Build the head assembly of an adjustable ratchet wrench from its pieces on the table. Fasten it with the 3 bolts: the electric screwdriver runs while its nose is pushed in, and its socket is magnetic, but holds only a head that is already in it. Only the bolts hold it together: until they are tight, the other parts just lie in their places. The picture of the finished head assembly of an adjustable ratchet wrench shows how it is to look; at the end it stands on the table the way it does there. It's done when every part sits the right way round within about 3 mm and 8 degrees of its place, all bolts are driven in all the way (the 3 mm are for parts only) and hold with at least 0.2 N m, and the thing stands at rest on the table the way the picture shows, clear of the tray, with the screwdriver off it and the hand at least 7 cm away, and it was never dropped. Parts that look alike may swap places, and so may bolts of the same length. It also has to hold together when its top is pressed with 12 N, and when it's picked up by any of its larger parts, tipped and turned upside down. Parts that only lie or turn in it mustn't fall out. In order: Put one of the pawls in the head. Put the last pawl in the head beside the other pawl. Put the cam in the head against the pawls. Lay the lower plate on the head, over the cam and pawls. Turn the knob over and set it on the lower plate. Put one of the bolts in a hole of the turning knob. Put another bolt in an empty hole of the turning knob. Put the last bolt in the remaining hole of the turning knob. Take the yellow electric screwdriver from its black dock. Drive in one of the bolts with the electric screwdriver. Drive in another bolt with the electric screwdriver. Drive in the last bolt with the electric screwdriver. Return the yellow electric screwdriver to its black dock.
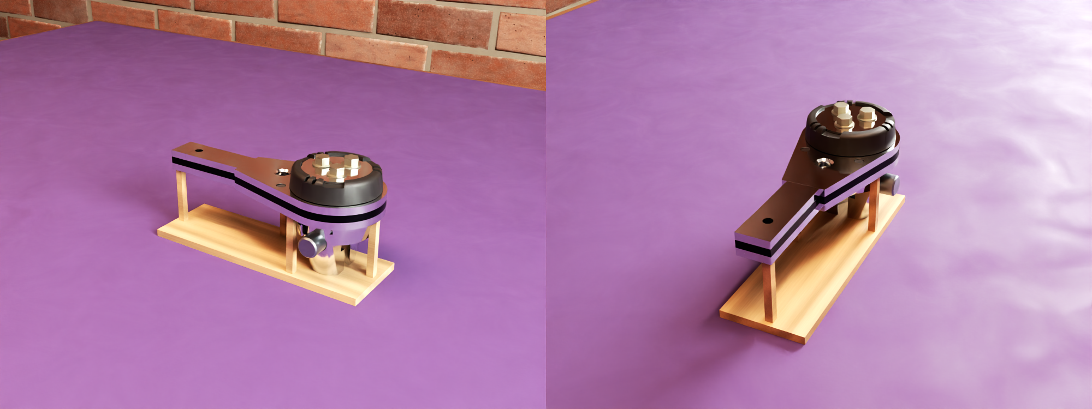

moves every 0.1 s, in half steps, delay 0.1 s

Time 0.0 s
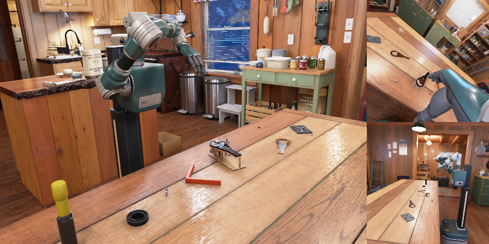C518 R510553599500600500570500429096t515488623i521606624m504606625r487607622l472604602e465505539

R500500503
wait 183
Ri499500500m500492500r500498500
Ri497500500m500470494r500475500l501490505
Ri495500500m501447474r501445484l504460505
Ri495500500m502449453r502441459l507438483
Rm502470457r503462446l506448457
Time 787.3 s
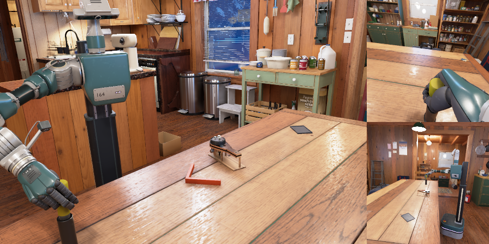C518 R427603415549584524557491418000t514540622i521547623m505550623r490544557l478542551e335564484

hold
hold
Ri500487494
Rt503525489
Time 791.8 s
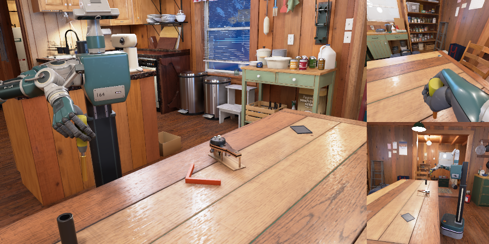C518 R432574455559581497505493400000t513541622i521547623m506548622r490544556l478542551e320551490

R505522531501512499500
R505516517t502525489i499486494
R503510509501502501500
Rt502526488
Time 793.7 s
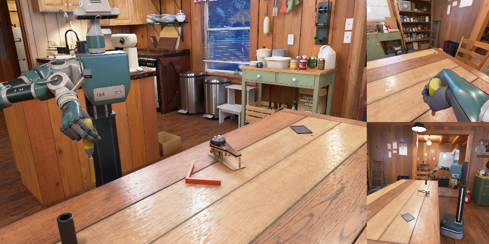C518 R432578459559580494498494400000t514540623i522547624m507547622r490544556l478542551e322553489

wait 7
B500502502
B498508511
B496518524
R506496506t499525488 B493528539
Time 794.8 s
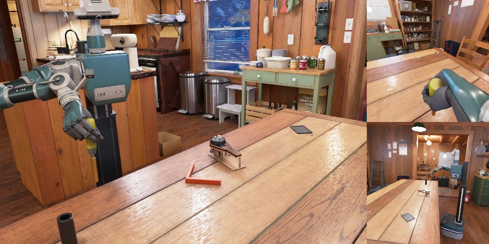C518 R438578462560580496502494400000t514540623i522547624m507547622r490544556l478542551e328553488

B491537550
B489543560
B487549567
Rt499525489 B485552573
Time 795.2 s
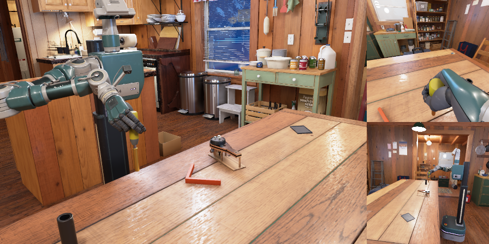C518 R474578483559580507519494402000t514540622i522547624m507548622r490544556l478542551e360553490

B484554575
B484554576
B485553573
B487549568
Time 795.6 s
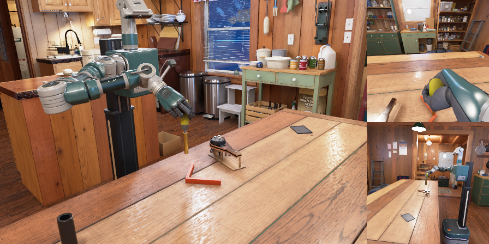C518 R513578520556580520540494409000t514540623i522547624m507547622r490544556l478542551e400553501

B488543561
B490536552
B493529540
B496520527
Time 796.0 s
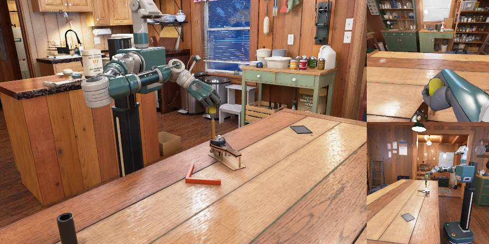C518 R535578550552580528554494416000t514540623i522547624m507547622r490544556l478542551e426553513

B498510514
hold
Rt498525489
hold
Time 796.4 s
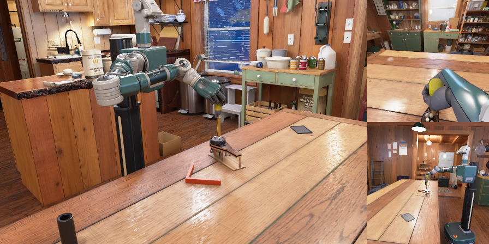C518 R538578554552580530556494418000t514540623i522547624m507547622r490544556l478542551e430553515

hold
hold
hold
hold
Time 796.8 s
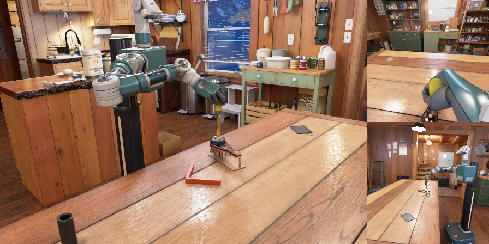C518 R538578555552580530556494418000t513540623i522547624m507547622r490544556l478542551e430553515

hold
hold
hold
hold
hold
hold
hold
hold
hold
hold
hold
hold
Rt497525489
hold
hold
hold
hold
hold
hold
hold
hold
hold
hold
hold
hold
hold
hold
hold
hold
hold
hold
hold
Rt497525489
hold
hold
hold
hold
hold
hold
hold
hold
hold
hold
hold
hold
hold
hold
hold
hold
hold
hold
hold
Rt496525489
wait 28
R497498506
R495498510501500501500
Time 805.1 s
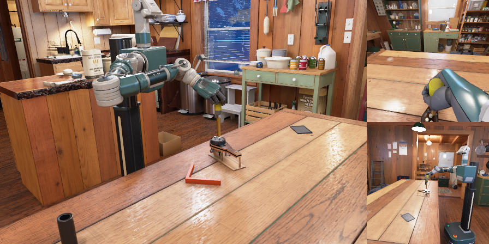C518 R538578555552580530556494418000t513540623i522547624m507547622r490544556l478542551e430553515

R494502514506500503500
R491504517507500504500
R490506515506500506500
R491506514504500504500
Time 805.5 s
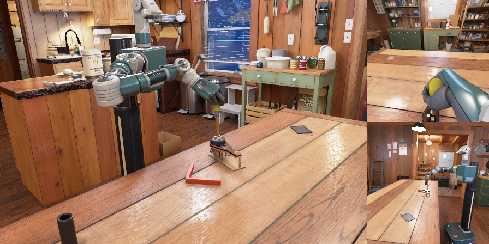C518 R536579557550580533556499417000t513540623i522547624m507547622r490544556l478542551e431553515

R495506510
hold
R499500501
hold
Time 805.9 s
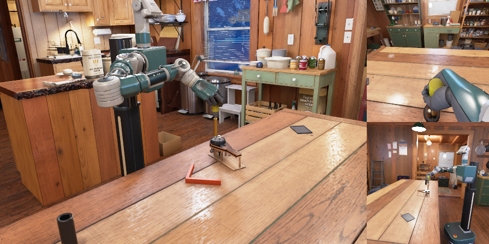C518 R536580558549580534556501417000t513540623i522547624m507547622r490544556l478542551e431553515

hold
hold
hold
hold
hold
R498498504
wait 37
R500500503
R500506503
R499510501
R497512503
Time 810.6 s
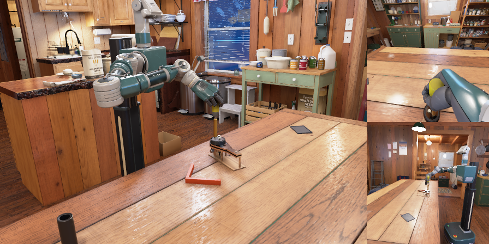C518 R536581558549580534556500417000t513540623i522547624m507547622r490544556l478542551e430554515

hold
hold
R500508503
hold
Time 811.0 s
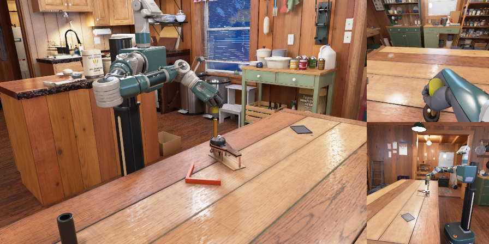C518 R536581558549580534556500417000t513540623i522547624m507547622r490544556l478542551e430554515

hold
R498504504
R498506504
hold
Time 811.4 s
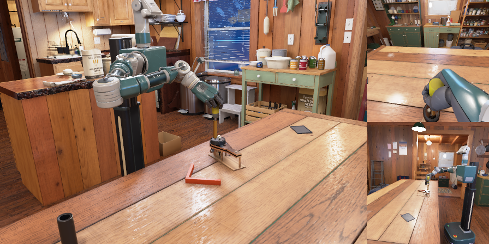C518 R536582558549580534556501417000t513540623i522547624m507547622r490544556l478542551e430554516

R500506503
R500508503
hold
R498508504
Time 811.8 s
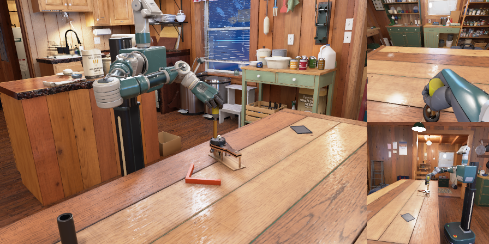C518 R536583558549580534556500417000t513540623i522547624m507547622r490544556l478542551e430555516

hold
hold
R500508503
hold
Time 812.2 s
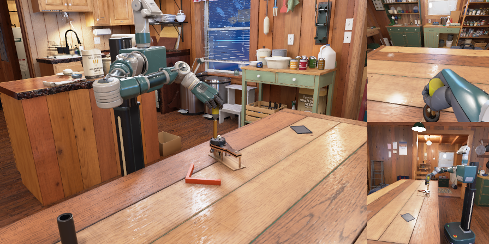C518 R536583558549580534556500417000t513540623i522547624m507547622r490544556l478542551e430555516

R498508504
R498508504
hold
R500508503
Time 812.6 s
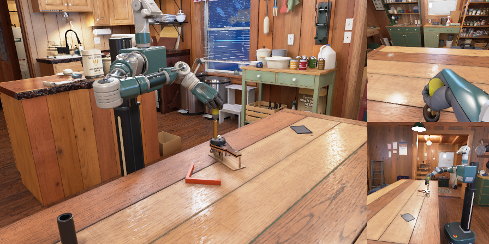C518 R536583558549580534556500417000t513540623i522547624m507547622r490544556l478542551e430555516

hold
R498508504
R498508504
R498510504
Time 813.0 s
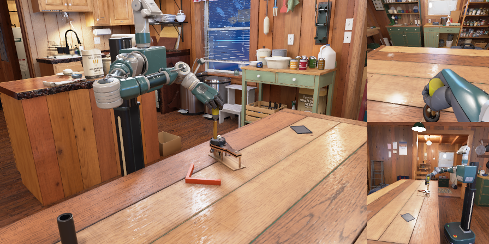C518 R536584558549580534556500417000t513540623i522547624m507547622r490544555l478542551e430555516

hold
hold
hold
R500508503
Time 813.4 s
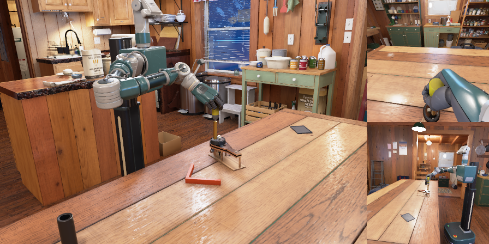C518 R536584558549580534556500417000t513540623i522547624m507547622r490544555l478542551e430555516

hold
R498508504
R498508504
R499510501
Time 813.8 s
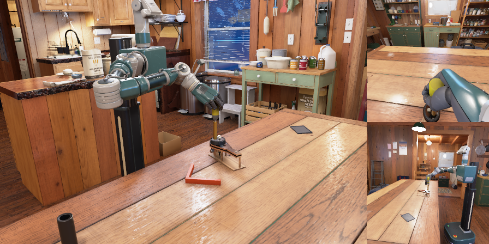C518 R536584558549580534557500418000t513540623i522547624m507547622r490544556l478542551e430555516

hold
hold
hold
R500508503
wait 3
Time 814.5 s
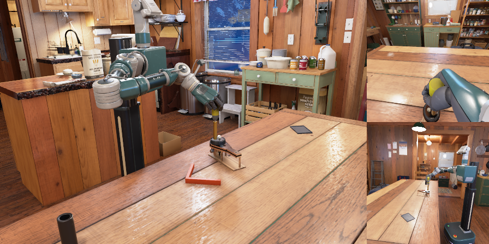C518 R536585558549581534556500417000t513540623i522547624m507547622r490544555l478542551e430555516

R500510503
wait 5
Re507700565
hold
hold
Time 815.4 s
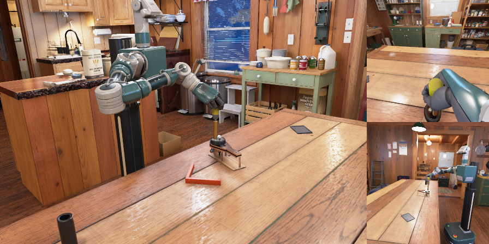C518 R537584560548581534559499419000t513539623i522547624m507547622r490544555l478542550e433569519

hold
hold
R500506503
R500504503
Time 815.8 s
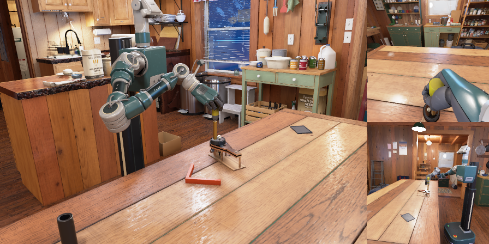C518 R535585558549581534557501418000t513540623i522547624m507548622r490544555l478542551e432580524

R498498504
R498492504
R500486506
R500480506
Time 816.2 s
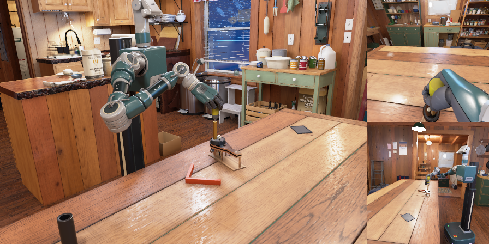C518 R536584558548581534556501417000t512540623i522547624m507548622r490544556l478542551e433580524

R498474504
R501476504
R507482507
R515490510
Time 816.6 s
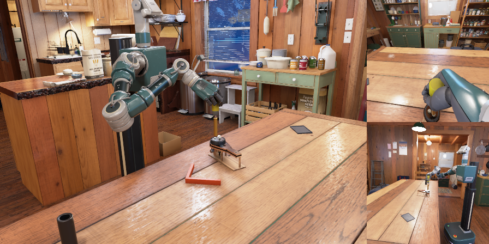C518 R536579559549580534556501417000t512540623i522547624m507548622r490544556l478542551e436579523

R518494513
R515498510500500500500
R510498507
hold
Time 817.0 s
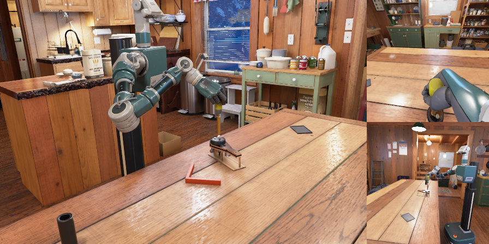C518 R540579560549580534556501417000t512540623i522547624m507548622r490544556l478542551e441580524

R500498503500500500500
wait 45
R499500501
R499502501500500503500
R500502503
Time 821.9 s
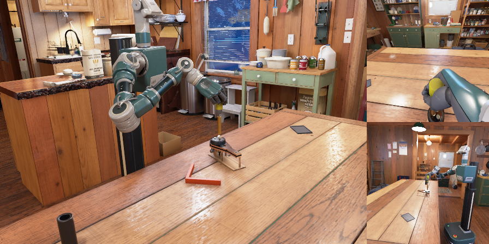C518 R540579560549580535556501417000t512540623i522547624m507548622r490544556l478542551e441580524

R501502504
hold
hold
hold
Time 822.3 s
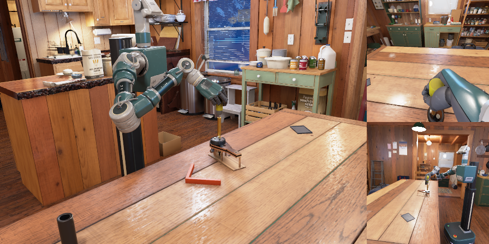C518 R540580560548581535556502417000t512540623i522547624m507548622r490544556l478542551e441580525

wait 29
R497498503
R497502503
R500508503
R500510503
R498510504
R497510503
